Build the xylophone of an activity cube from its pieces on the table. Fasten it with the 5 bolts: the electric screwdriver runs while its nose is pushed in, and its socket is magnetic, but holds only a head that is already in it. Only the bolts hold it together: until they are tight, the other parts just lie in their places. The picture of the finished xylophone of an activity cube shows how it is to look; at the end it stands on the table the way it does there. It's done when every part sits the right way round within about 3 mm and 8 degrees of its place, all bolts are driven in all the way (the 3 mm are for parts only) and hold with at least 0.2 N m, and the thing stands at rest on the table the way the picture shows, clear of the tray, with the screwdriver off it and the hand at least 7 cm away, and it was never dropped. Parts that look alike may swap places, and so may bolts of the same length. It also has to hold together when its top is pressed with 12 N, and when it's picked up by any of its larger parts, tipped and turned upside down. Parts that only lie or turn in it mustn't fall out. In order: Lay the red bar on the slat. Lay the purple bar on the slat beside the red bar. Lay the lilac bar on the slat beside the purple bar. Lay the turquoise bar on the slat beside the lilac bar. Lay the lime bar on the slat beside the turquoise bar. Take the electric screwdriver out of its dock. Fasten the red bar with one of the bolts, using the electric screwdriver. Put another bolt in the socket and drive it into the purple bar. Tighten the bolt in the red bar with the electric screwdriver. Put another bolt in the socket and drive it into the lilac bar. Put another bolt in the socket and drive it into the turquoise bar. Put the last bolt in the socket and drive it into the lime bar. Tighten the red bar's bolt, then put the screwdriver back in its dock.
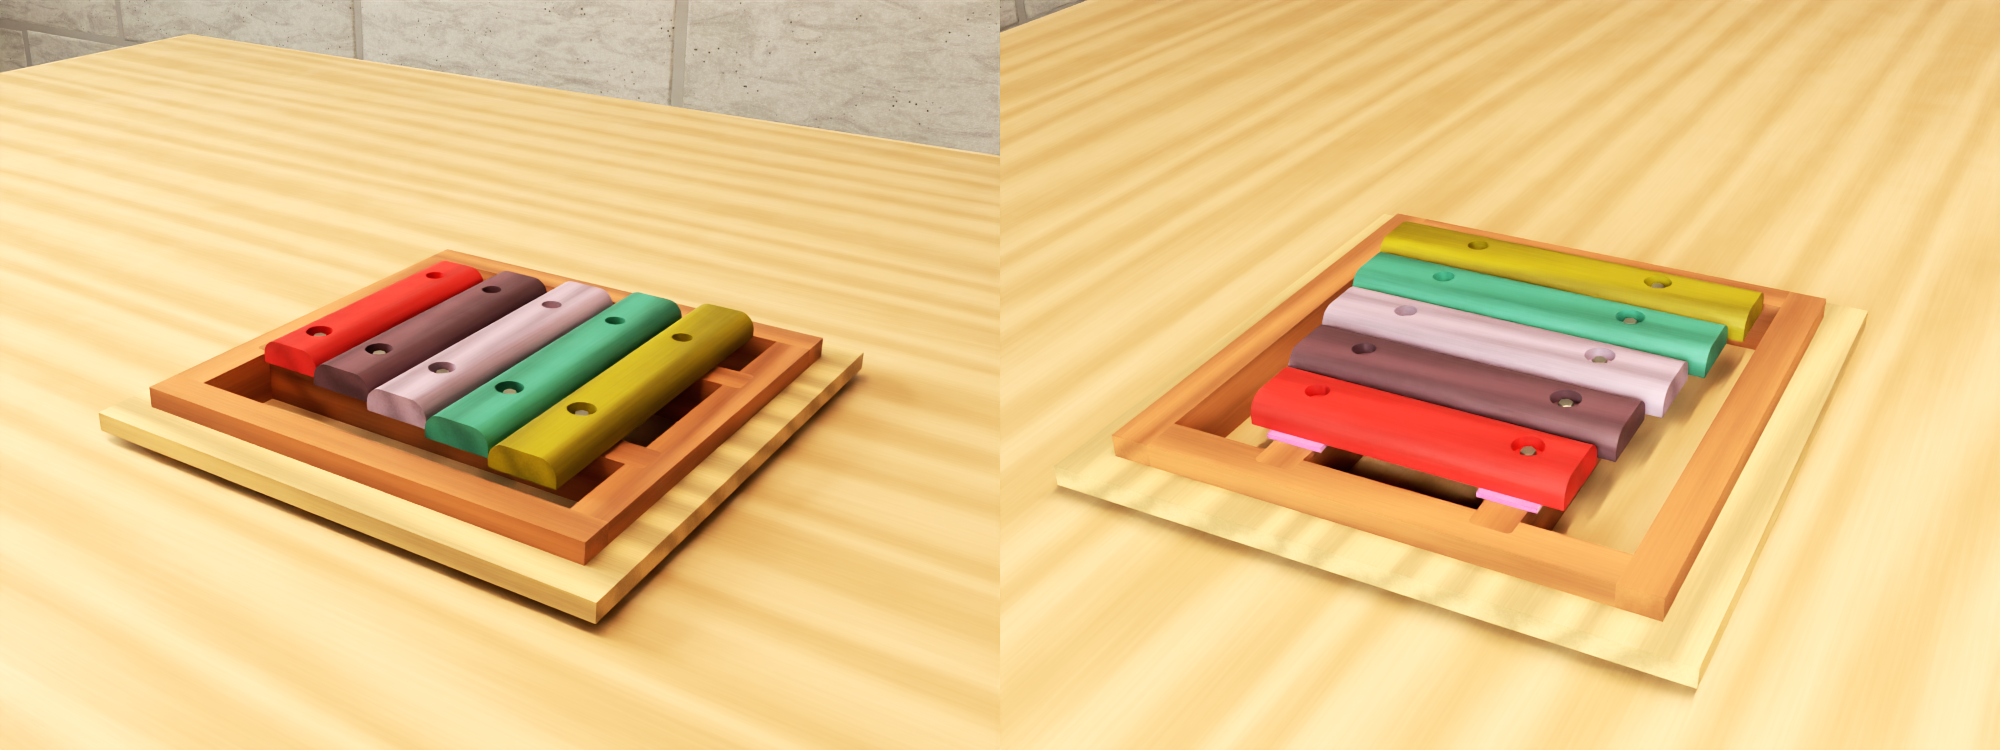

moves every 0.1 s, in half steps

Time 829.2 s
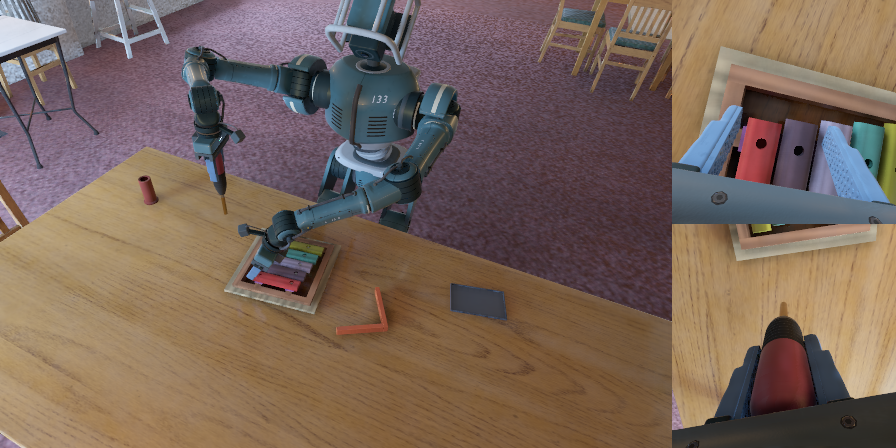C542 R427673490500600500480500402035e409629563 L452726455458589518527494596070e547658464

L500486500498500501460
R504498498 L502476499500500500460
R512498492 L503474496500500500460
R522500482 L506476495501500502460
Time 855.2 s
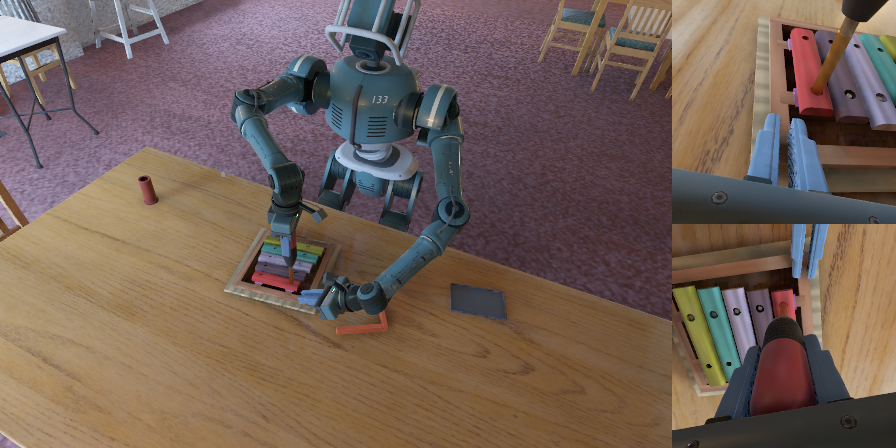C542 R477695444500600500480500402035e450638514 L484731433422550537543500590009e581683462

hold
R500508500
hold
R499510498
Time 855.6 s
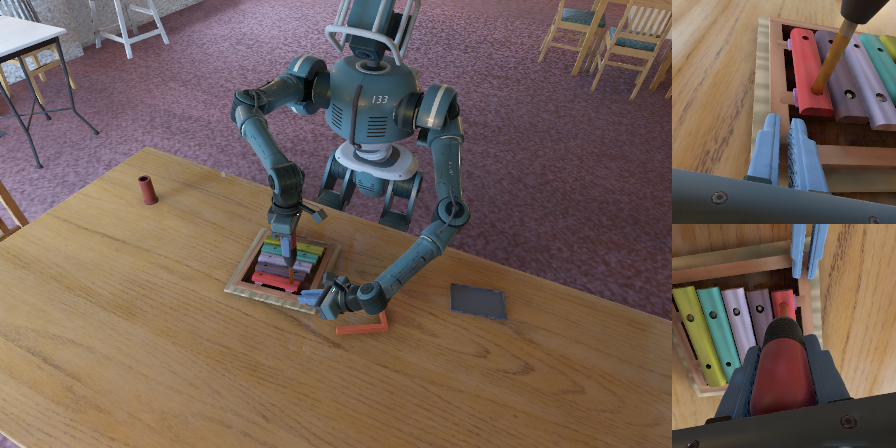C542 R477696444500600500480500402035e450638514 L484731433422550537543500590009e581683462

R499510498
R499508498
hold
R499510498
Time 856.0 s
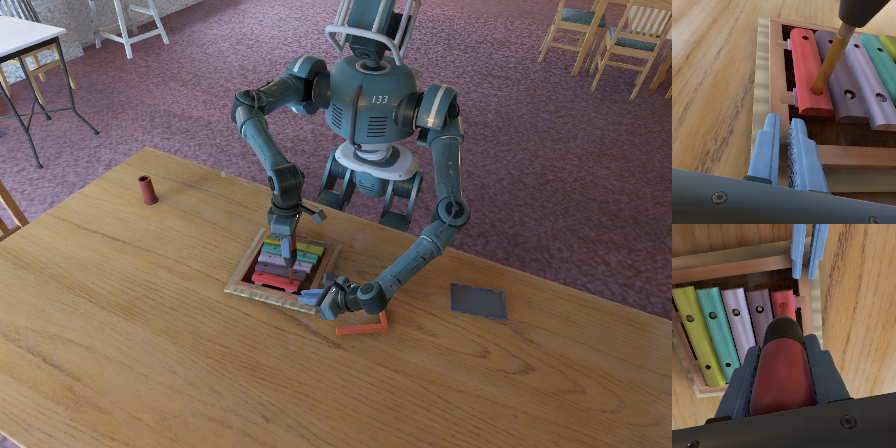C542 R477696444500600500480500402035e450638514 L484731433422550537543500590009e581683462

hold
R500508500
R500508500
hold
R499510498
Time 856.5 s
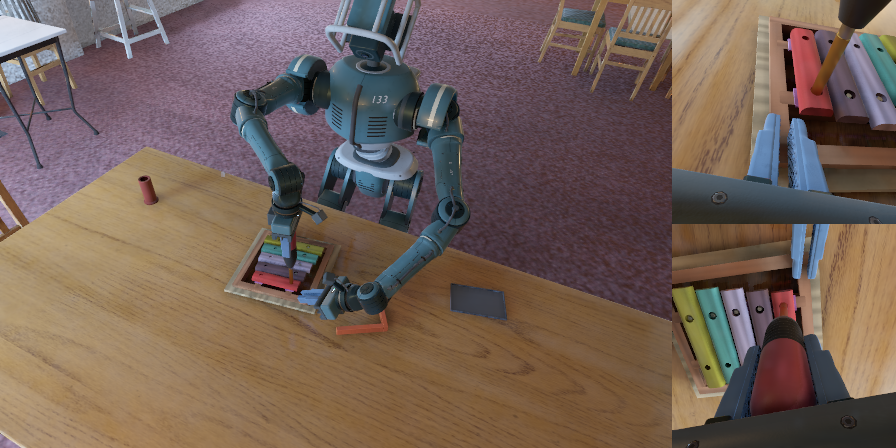C542 R477696444500600500480500402035e450638514 L484731433422550537543500590009e581683462

hold
hold
R499510498
hold
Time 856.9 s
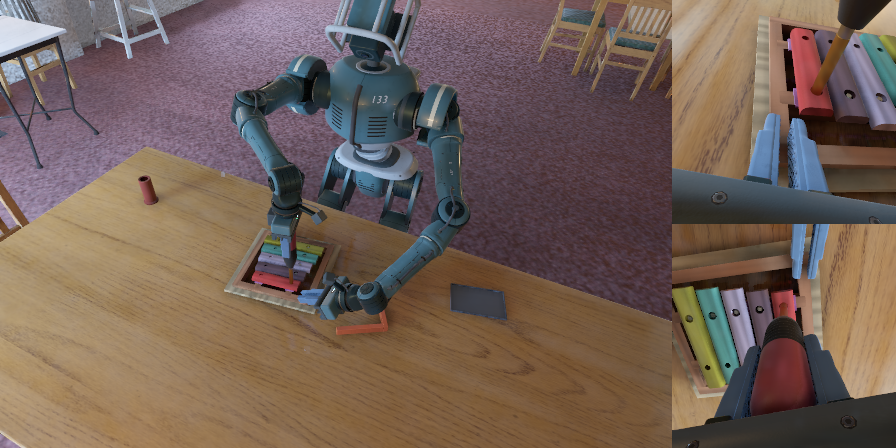C542 R477697444500600500480500402035e450638514 L484731433422550537543500590009e581683462

R500512500
hold
R499512498
hold
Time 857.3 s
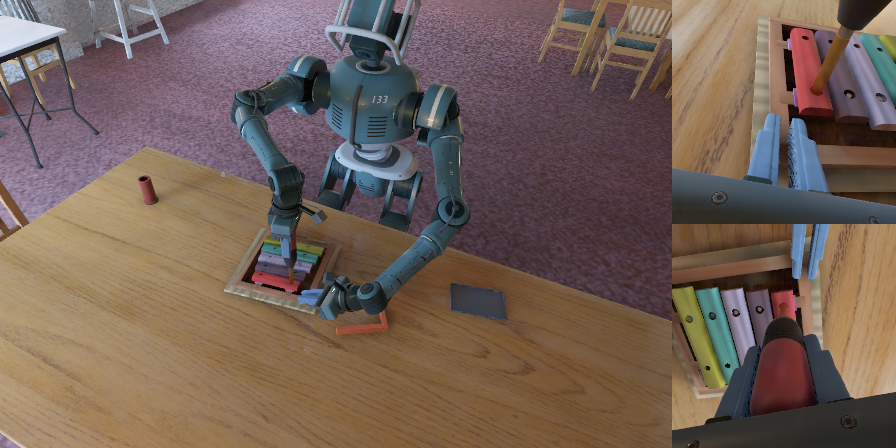C542 R477697444500600500480500402035e450638514 L484731433422550537543500590009e581683462

hold
hold
hold
hold
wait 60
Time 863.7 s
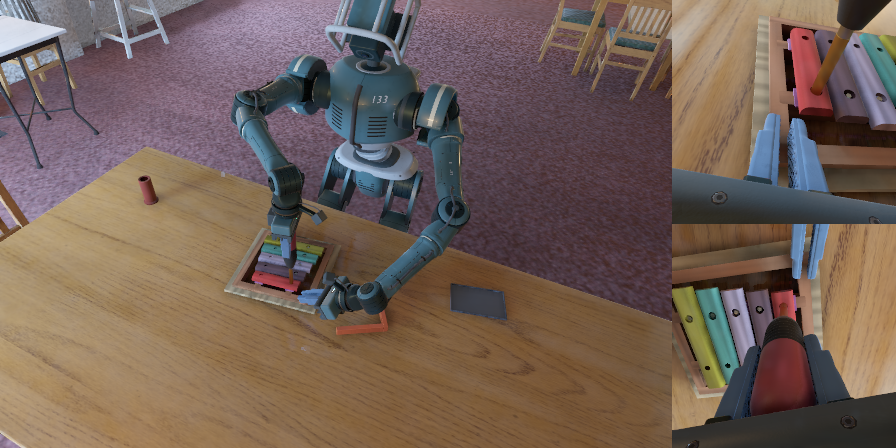C542 R477697444500600500480500402035e450638514 L484731433422550537543500590009e581683462

hold
hold
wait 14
R499510498
R499506498
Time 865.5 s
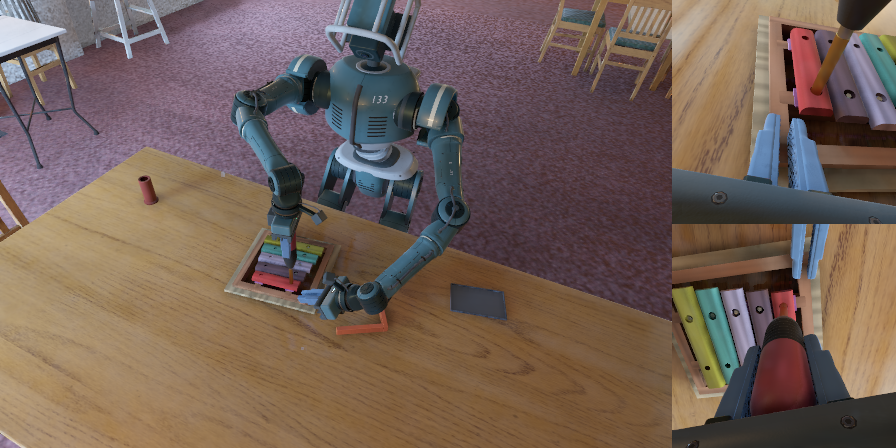C542 R477697444500600500480500402035e450638514 L484731433422550537543500590009e581683462

R499500498
R500498500
R499496498
R499494498
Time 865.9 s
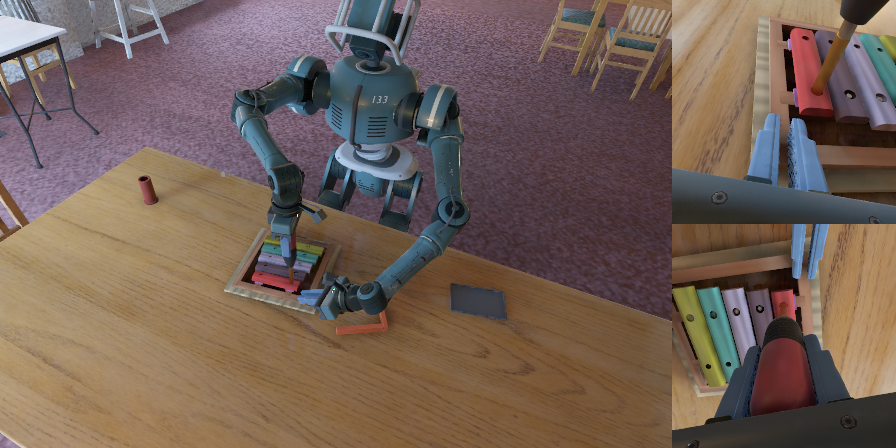C542 R477696444500600500480500402035e450638514 L484731433422550537543500590009e581683462

R501488497
R502478499
R501472502
R500478504
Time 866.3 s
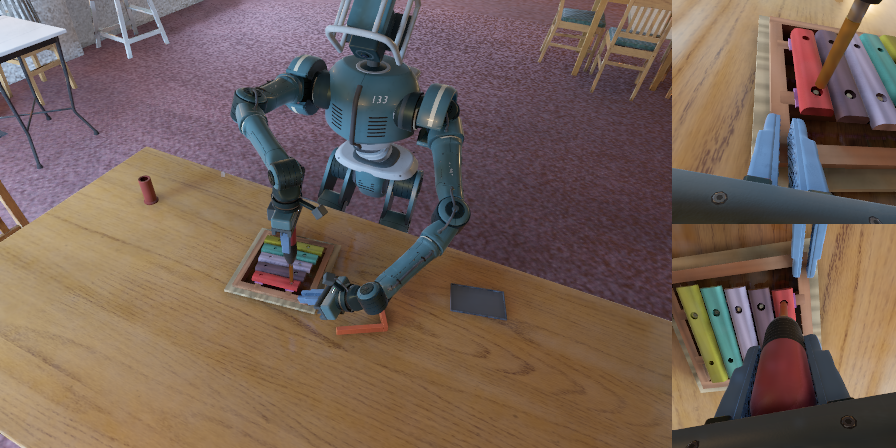C542 R477692444500600500480500402035e450636514 L484731433422550537543500590009e581683462

R502484508
R503488514
R507494523
R509496531
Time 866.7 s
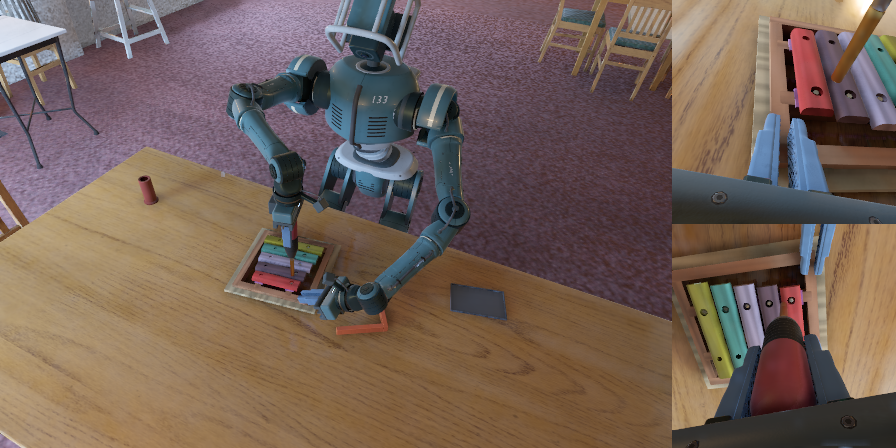C542 R477690447500600500480500402035e447634516 L484731433422550537543500590009e581683462

R509500531
R508502525
R505508515
R503512505
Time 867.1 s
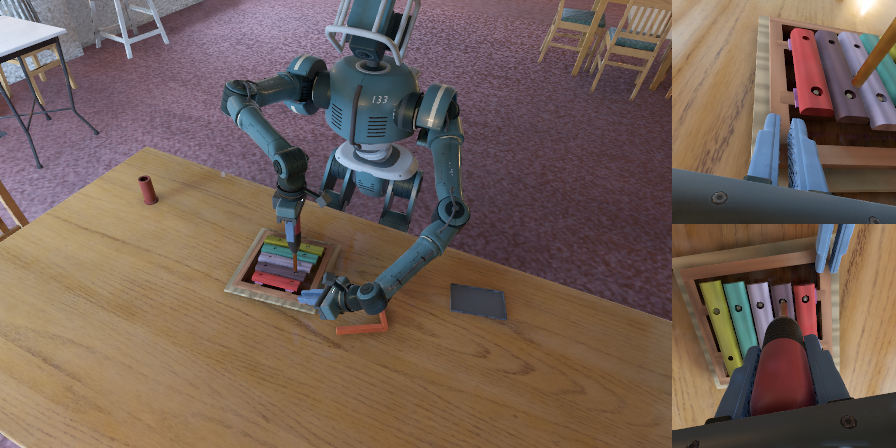C542 R479691452500600500480500402035e443633518 L484731433422550537543500590009e581683462

R501514502
R500508500
R500504500
R500504500
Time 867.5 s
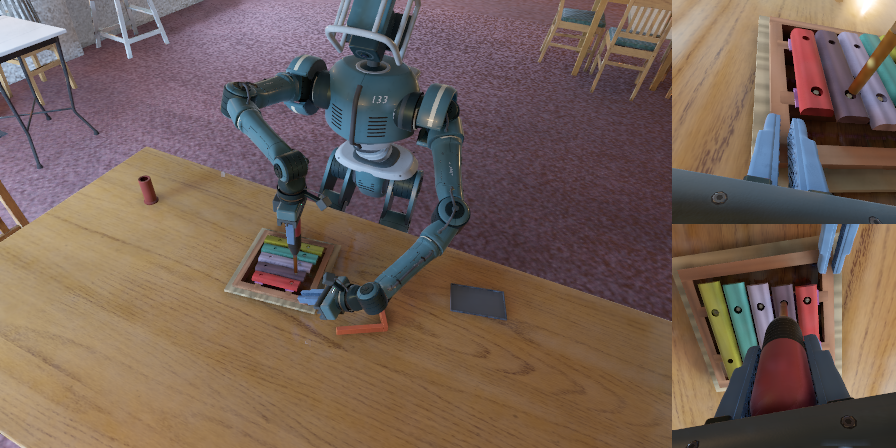C542 R479694453500600500480500402035e443634518 L484731433422550537543500590009e581683462

R500504500
R499504498
R499504498
hold
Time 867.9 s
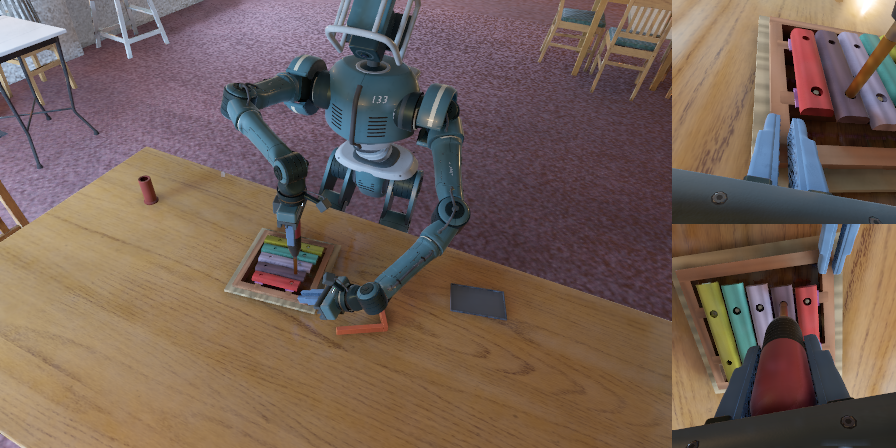C542 R479695453500600500480500402035e443635518 L484731433422550537543500590009e581683462

R500502500
R500504500
hold
R498502501
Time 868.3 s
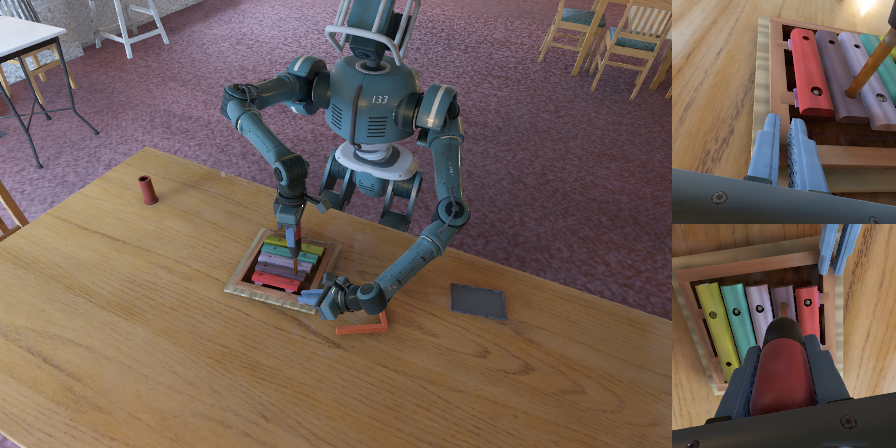C542 R479696453500600500480500402035e443636518 L484731433422550537543500590009e581683462

R498502501
R500504500
R500506500
hold
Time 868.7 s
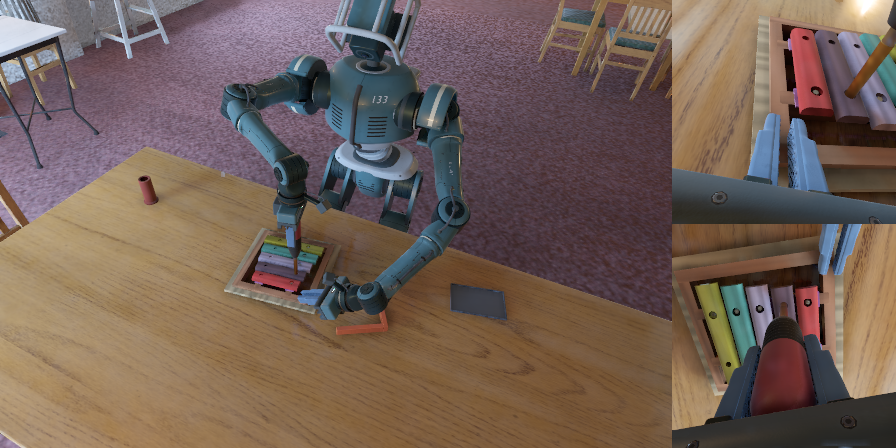C542 R479696453500600500480500402035e443636518 L484731433422550537543500590009e581683462

R498508501
R498510501
R500510500
R500510500
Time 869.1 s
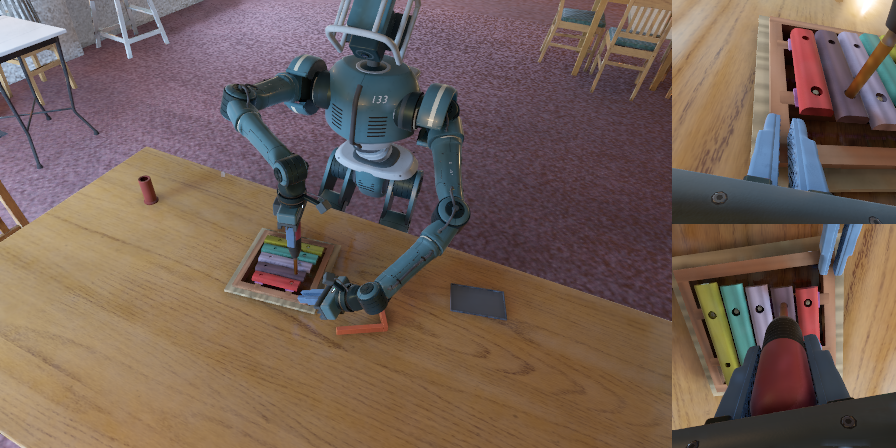C542 R479696453500600500481500402035e443636518 L484731433422550537543500590009e581683462

R500510500503502501500
hold
R500510500
hold
R498512501
hold
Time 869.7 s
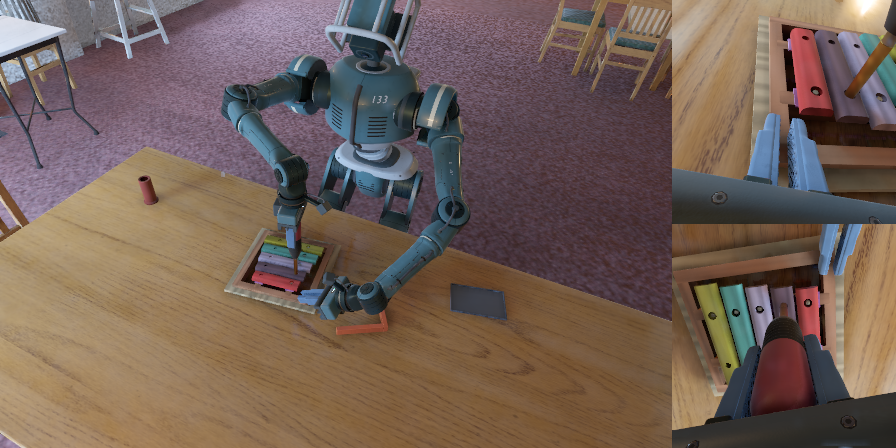C542 R479697453500600500480500402035e443636517 L484731433422550537543500590009e581683462

hold
R500510500
hold
hold
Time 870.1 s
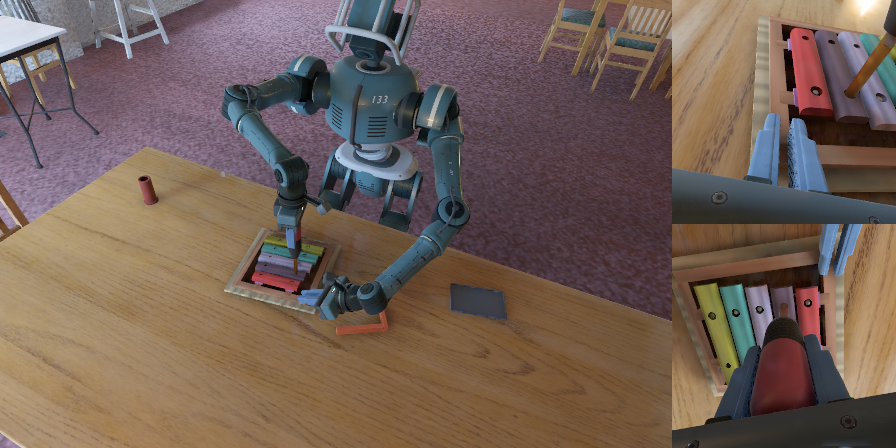C542 R479697453500600500480500402035e443636517 L484731433422550537543500590009e581683462

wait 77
R500506500
R500504500
R500500500
R500498500
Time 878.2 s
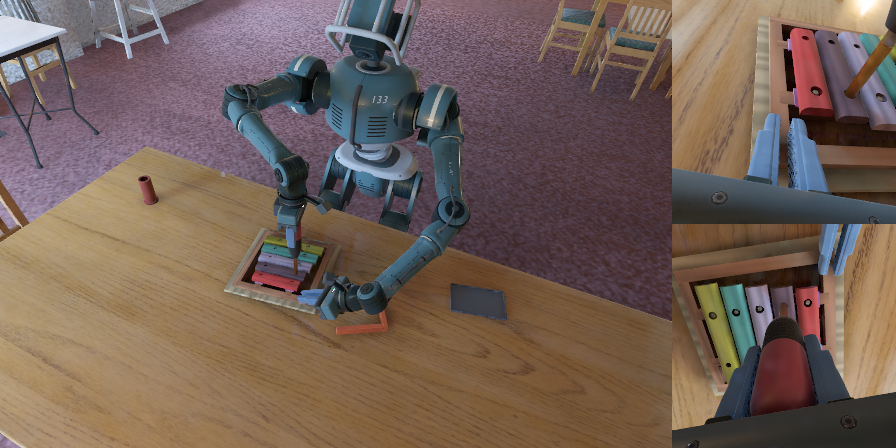C542 R479696453500600500480500402035e443636517 L484731433422550537543500590009e581683462

R500496500
R500494500
R498486501
R498478501
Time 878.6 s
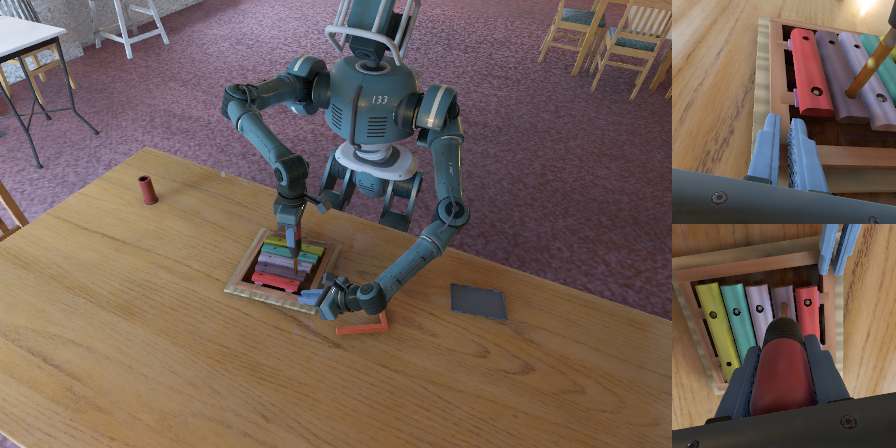C542 R479695452500600501480501402035e443635518 L484731433422550537543500590009e581683462

R500466500 L502494499
R503460501 L502478499
R503456501 L506460499
R500460500 L516454501497500499500
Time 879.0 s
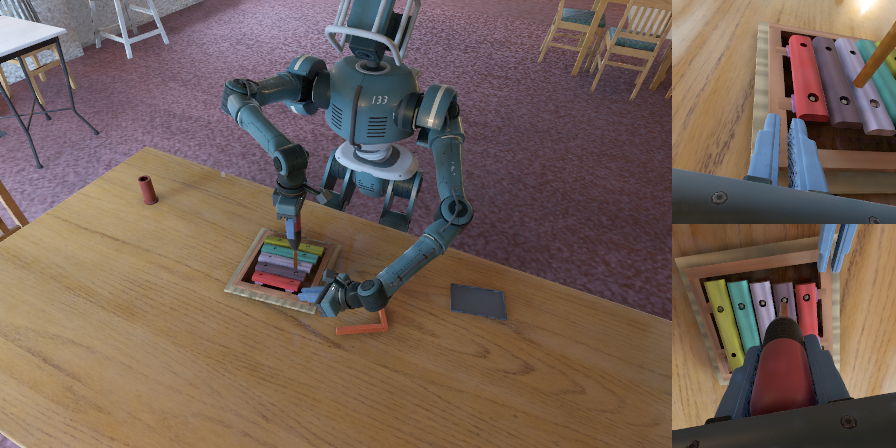C542 R479687453500600501480501402035e444632518 L484727433422550537543499590009e583681461

R500472500 L532450497493502495500
R500482500 L548448494490504489500
R500490500 L567442491485506483500e562438489
L582442490478508478500
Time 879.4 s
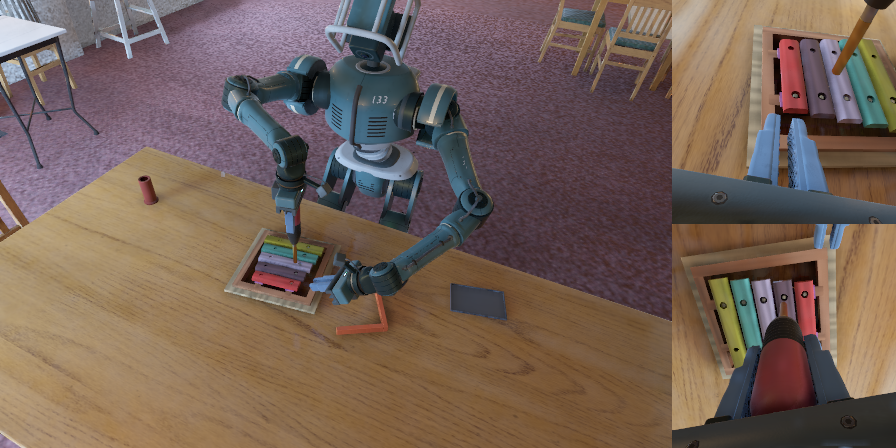C542 R479683452500600501480501402035e445630518 L494715432427559535545503589009e594672459

R500498500 L589444489476508474500
L592448492476510474500
L594446491476512474500
L596444490477512471500
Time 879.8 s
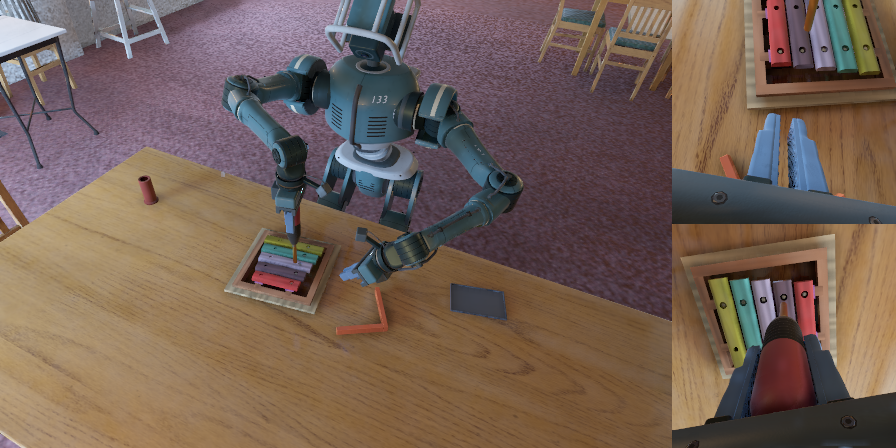C542 R479683452500600501480501402035e445630518 L511705430440575528551510585009e608659459

L597444488479512470500e545444513
L598444487479512470500
L599446488479512472500
L602444489479514472500
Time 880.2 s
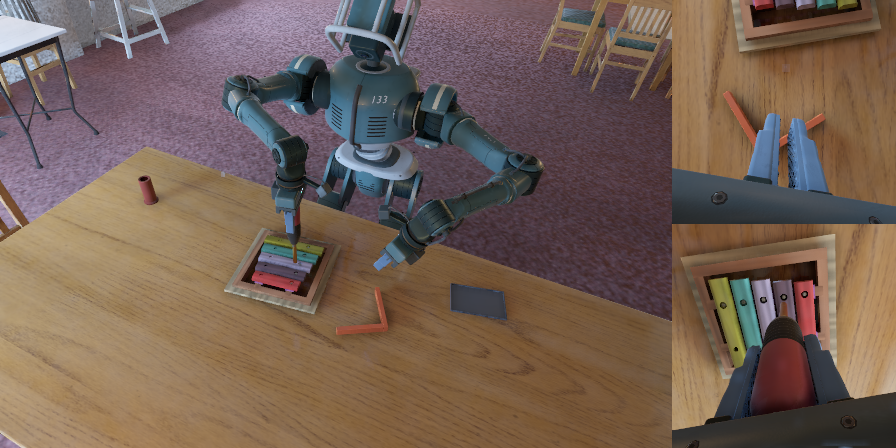C542 R479683452500600501480501402035e445630518 L531693428458589518560512579009e618649463

L600444490480514470500
L597444489482514469500
L597444488483514470500
L597444488483514470500e523472520
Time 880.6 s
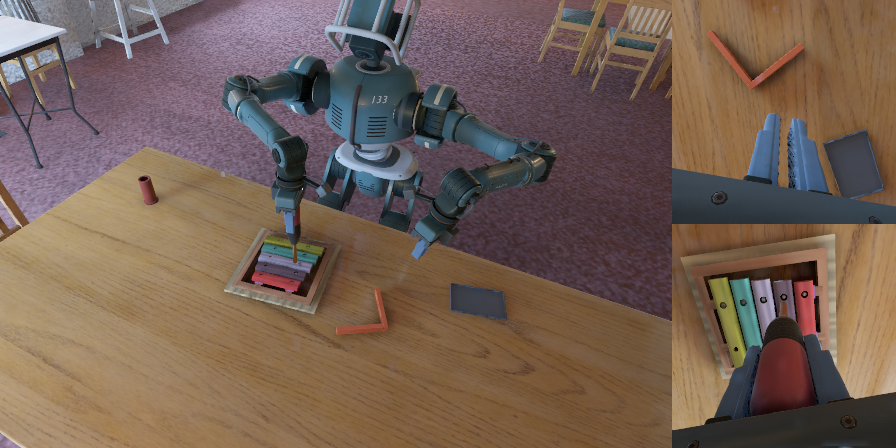C542 R479683452500600501480501402035e445630518 L553682426480598507569509571009e624643467

L589452489487514473500
L578460490489512479500
L565472492492508484500
L553484494496504491500
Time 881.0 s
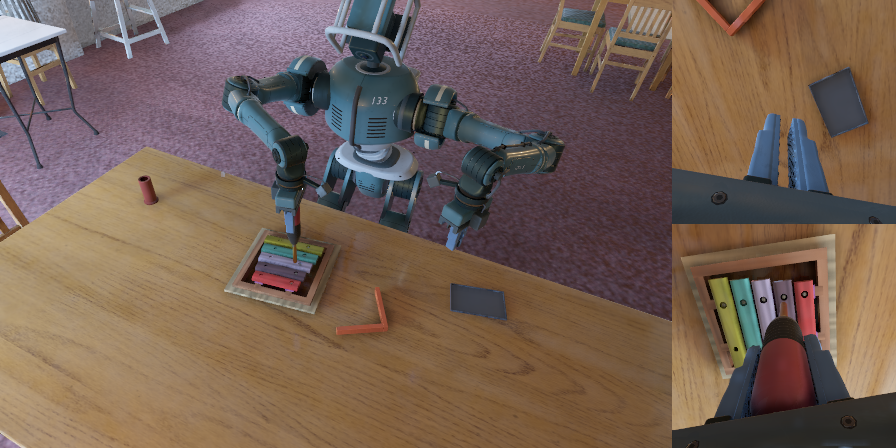C542 R479683452500600501480501402035e445630518 L571672424497600498577504564009e629640471

L538500495499502494500
L525514496
L511524499
L502524499
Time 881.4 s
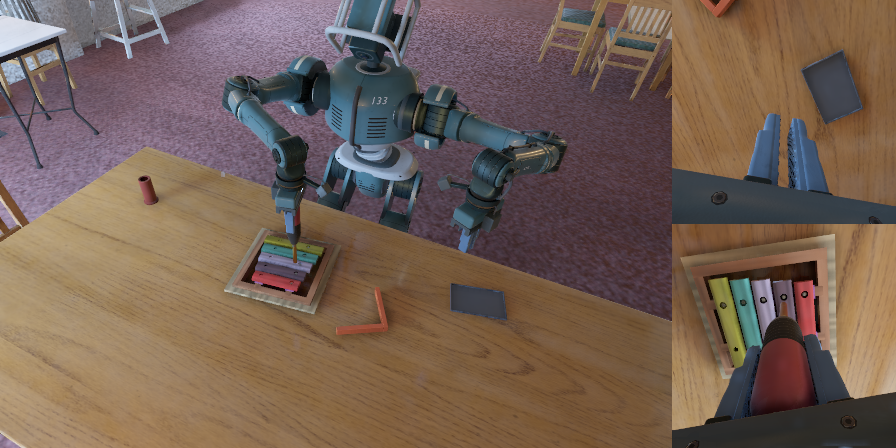C542 R479683452500600501480501402035e445631518 L578674423500600497577501563009e631641473

L500516500
hold
L500502500
hold
hold
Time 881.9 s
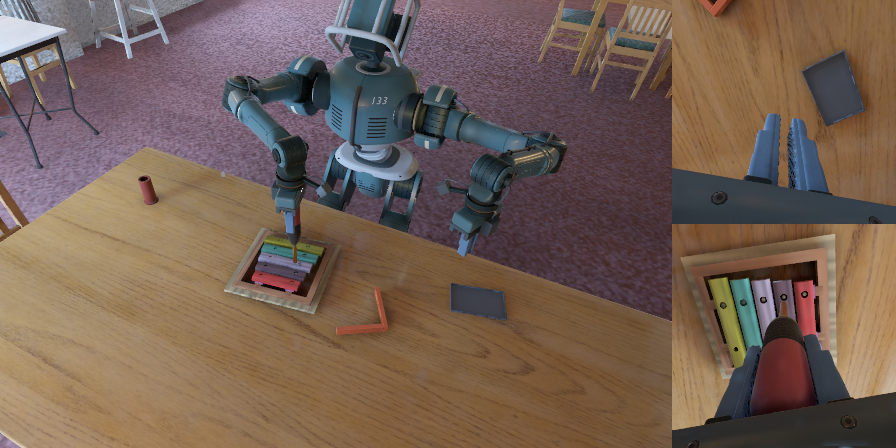C542 R479683452500600501480501402035e445631518 L578676423500600498577501563009e632642473

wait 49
R500494500
R500480500
R499468503
R492464506
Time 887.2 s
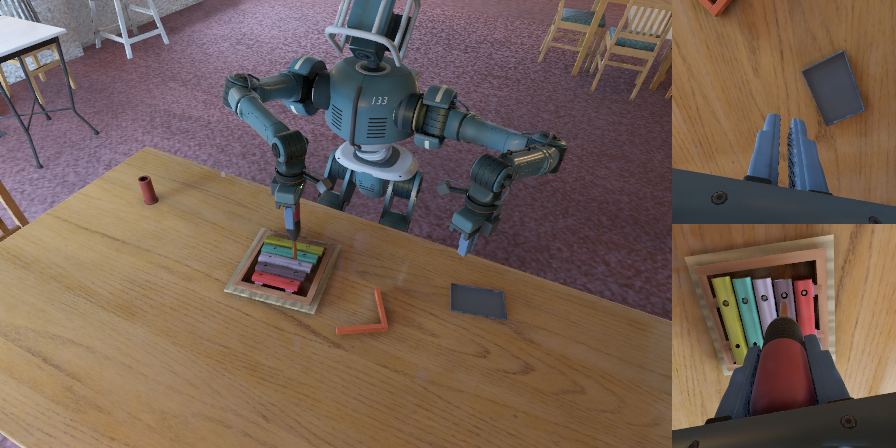C542 R479679453500600501480501402035e445629519 L578676423500600498577501563009e632642473

R480466514500502500500
R459472529500506500500e462478530
R441476543500510500500
R422482555500518500500
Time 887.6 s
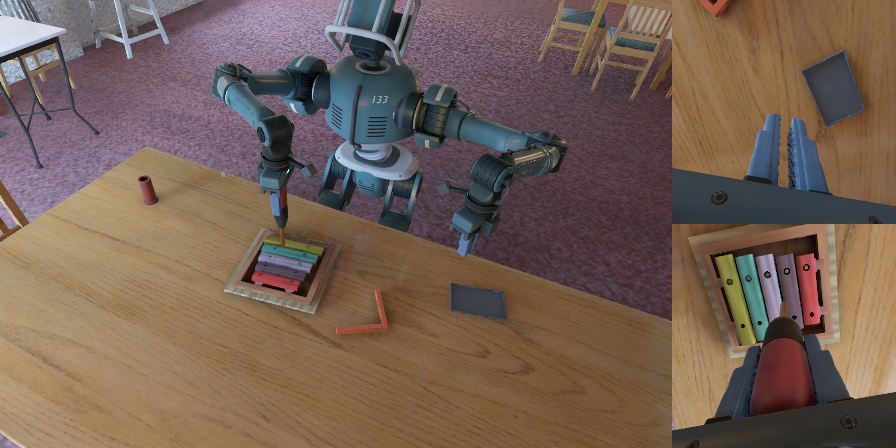C542 R469674460500600501475501403035e438625525 L578676423500600497577501563009e632641473

R417488562500524500500
R411492564500528500500
R410494565502528499500
R407496564502530499500e443498578
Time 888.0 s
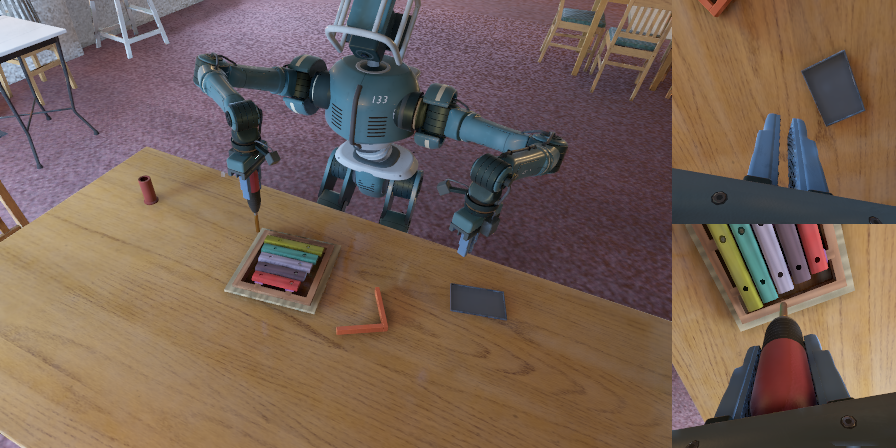C542 R450673474500600501456501410035e423625540 L578676423500600498577501563009e632641473

R408496562500530500500
R410494561500530500500
R408494562500530500500
R411496560500528500500
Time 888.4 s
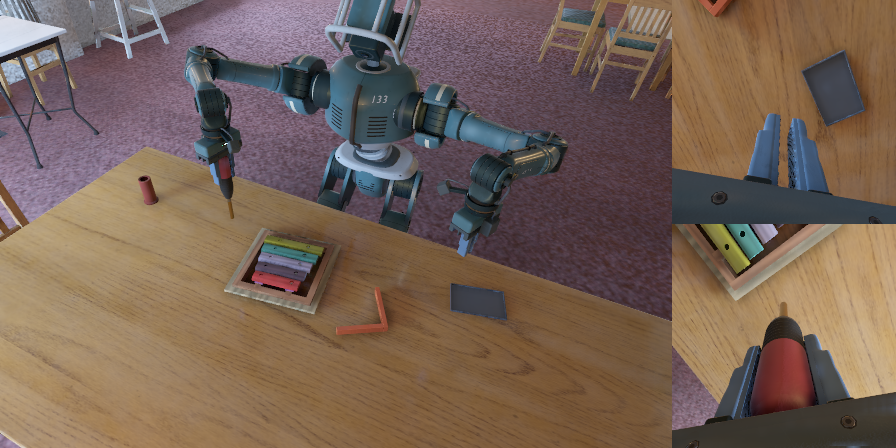C542 R430672487501600500437500422035e412626557 L578676423500600498577501563009e632641473

R413496559501528502500
R414494561503530501500e480508568
R411492563500530500500
R412492562500528500500
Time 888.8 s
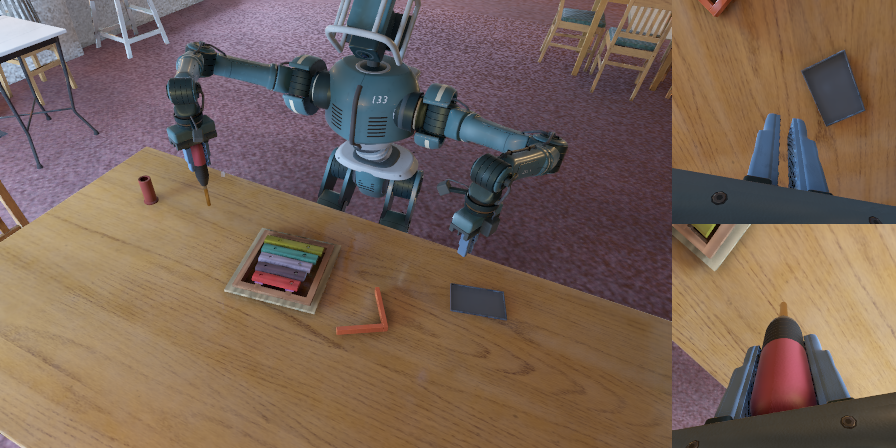C542 R411671500501600500422500438035e407629572 L578676423500600498577501563009e632641473

R415494563500528500500
R413496563501530502500 L500500500
R412496562501530502500
R411498564500530500500
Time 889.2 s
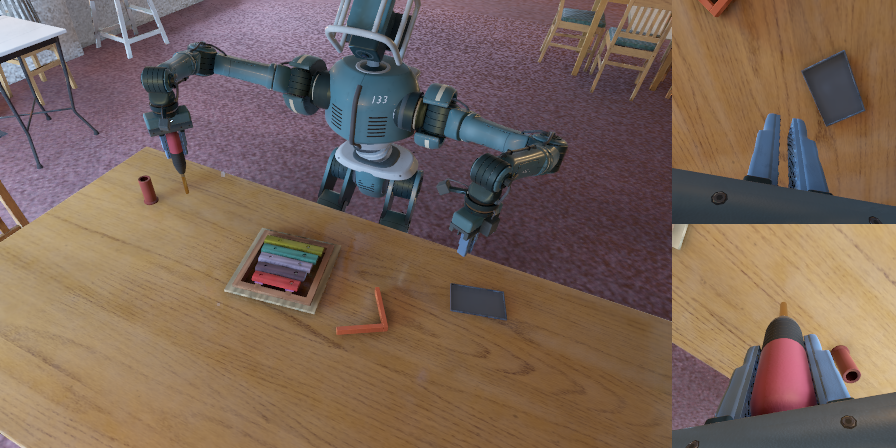C542 R395671512500600500411500454035e405634584 L578676423500600497577501563009e632641473

R411498564500530500500e499510543
R411496563500530500500
R413494559500528500500
R411496563501528502500
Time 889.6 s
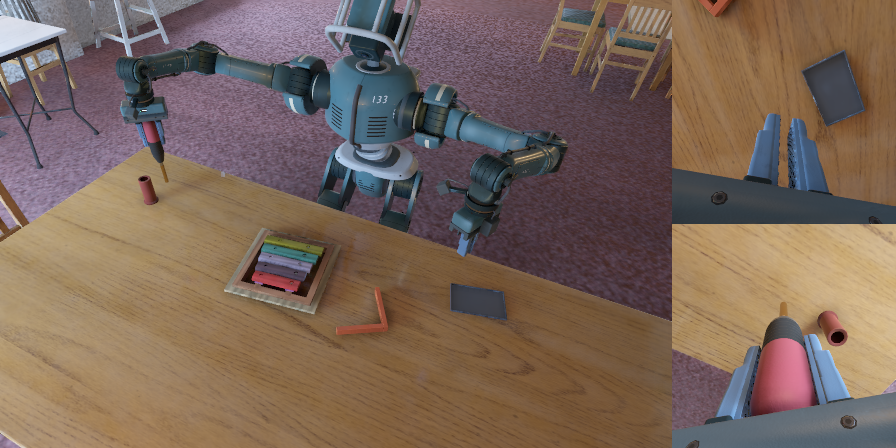C542 R376671526501600500403501474035e405636592 L578676423500600497577501563009e632641473

R412498562501526502500
R419500556500522500500
R428500549500518500500
R441500538501510502500
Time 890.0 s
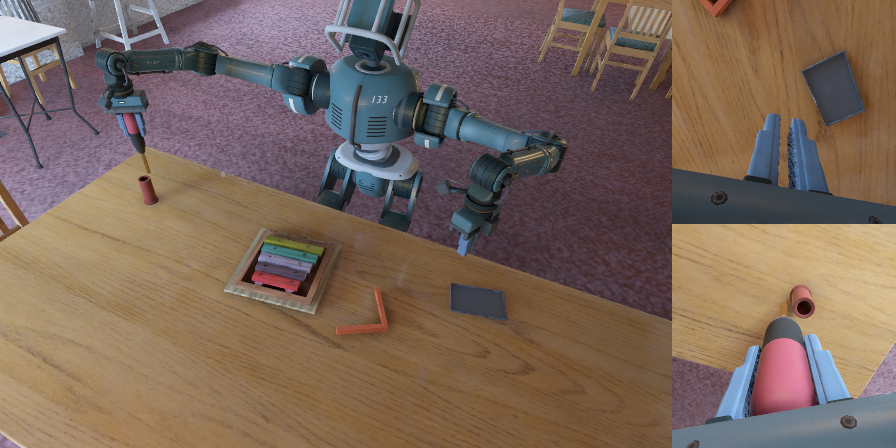C542 R357671539501600500400501492035e405638594 L578676423501600497577501563009e632641473

R454500529501504502500
R468502521501502502500
R481508512
R491516504
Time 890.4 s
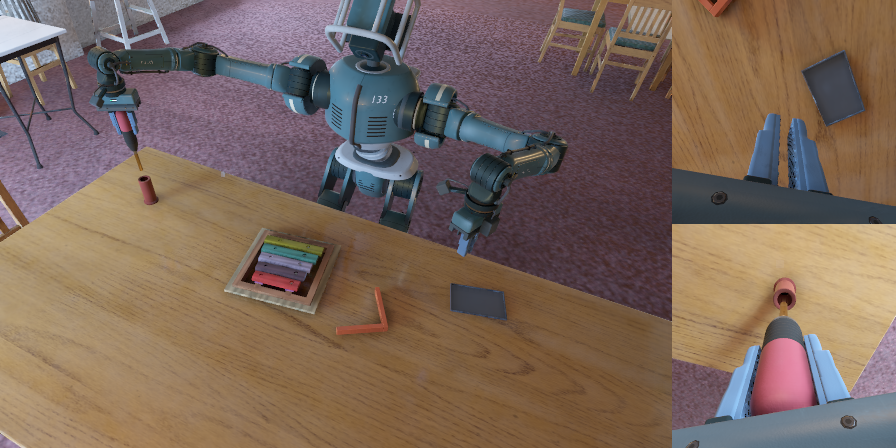C542 R351673543501600500400501494035e405638592 L578676423501600497577501563009e632641473

R496518502
R500510500
hold
R502498499
hold
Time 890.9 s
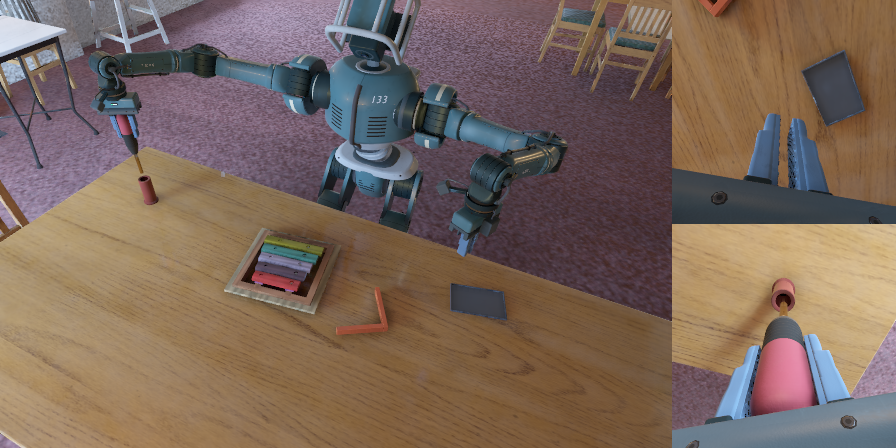C542 R351675544500600500400500494035e405639593 L578676423501600497577501563009e632641473

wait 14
R500500500
R501510502
R501526502
R502544499
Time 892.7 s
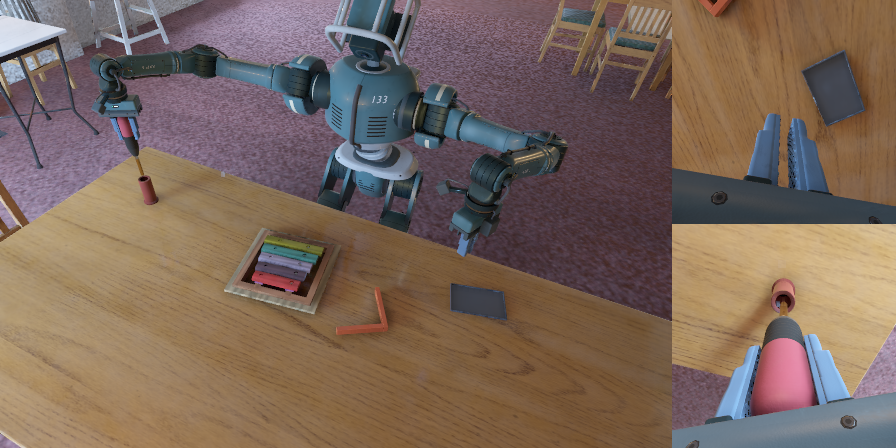C542 R351677544500600500400500494035e405640594 L578676423501600497577501563009e632641473

R501556497e500510509
R500562500
R501560502
R501554502
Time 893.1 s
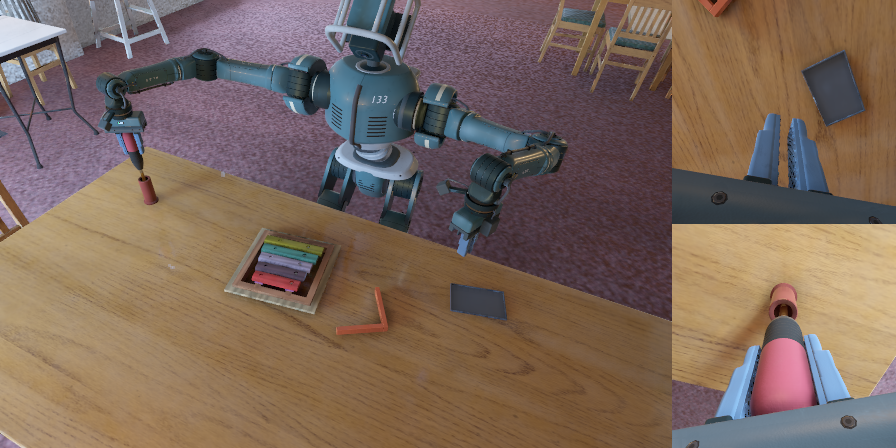C542 R351692544501600500400501494035e404643596 L578676423501600497577501563009e632641473

R500544500
R503532501
R503522501
R502514499
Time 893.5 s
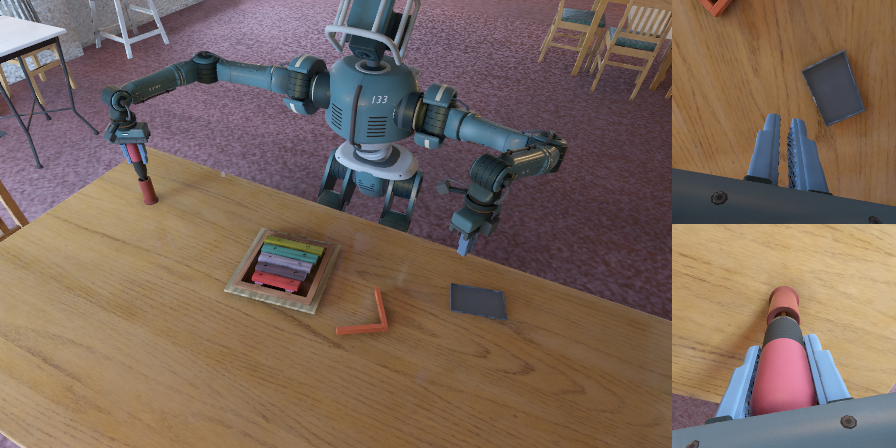C542 R351700544500600500400500494035e404645596 L578676423501600497577501563009e632641473

R502512499
R500510500
R500508500
R500502500
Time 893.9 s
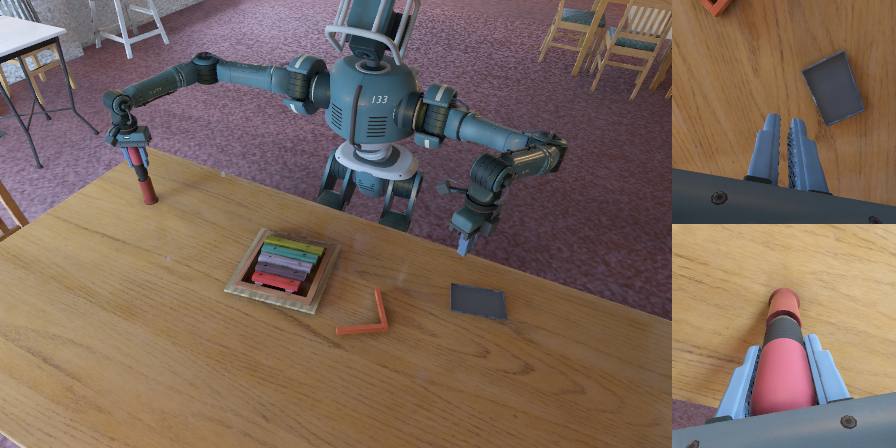C542 R351703544501600500400501494035e404646596 L578676423501600497577501563009e632641473

hold
R500498500
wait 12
R500500500500500500517
hold
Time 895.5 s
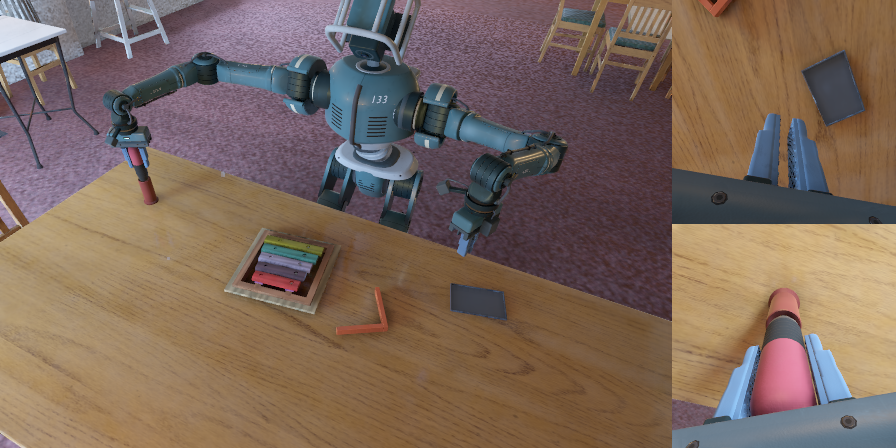C542 R351703544501600500400501494036e404646596 L578676423501600497577501563009e632641473

hold
hold
R500496500
R502484499
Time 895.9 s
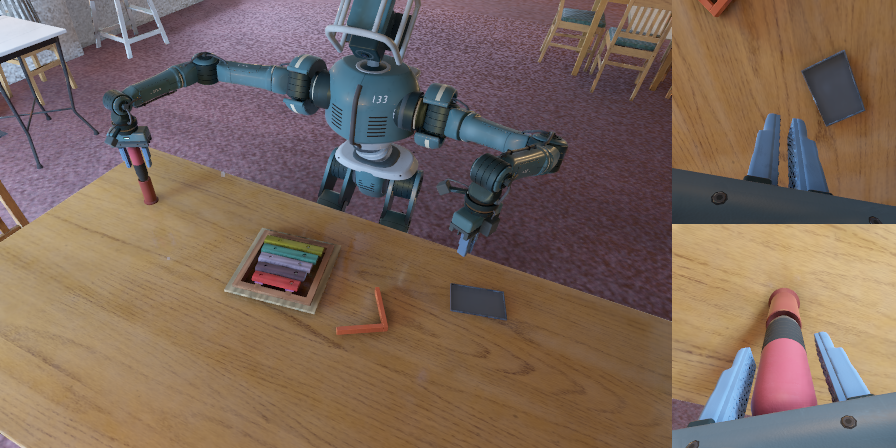C542 R351702544501600500400501494052e404646596 L578676423500600497577501563009e632641473

R502464499
R502444499
R502430499
R502422499
